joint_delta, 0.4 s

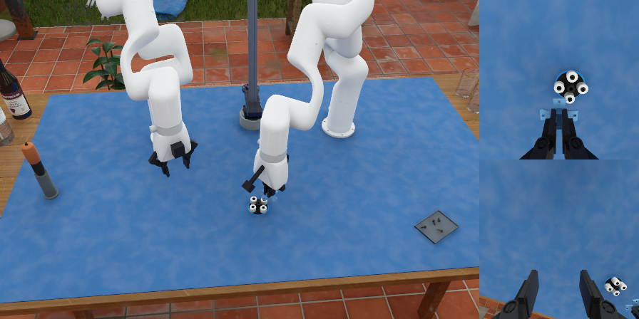R joints 23 -26 -13 153 -6 52 -11, 371 -273 161, 0 1 -100, -44 90 1, 58. L joints 74 18 -34 122 14 45 -21, 431 7 95, 0 0 -100, -79 -61 0, 7. Camera 1238 -154 1045, -70 6 -71, 8 100 0

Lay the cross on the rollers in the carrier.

R425425413490433580421500 L500572528468557470459493
